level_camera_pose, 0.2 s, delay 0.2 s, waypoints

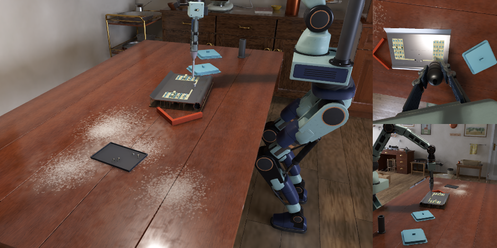R 33 360 1349, -4 100 -7, -6 7 100, 36. Base. Camera 554, 0 49 87, 100 0 0
R508590587496600493494507600036 B500500500

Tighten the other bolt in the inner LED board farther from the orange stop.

R513592594490596476493524597000
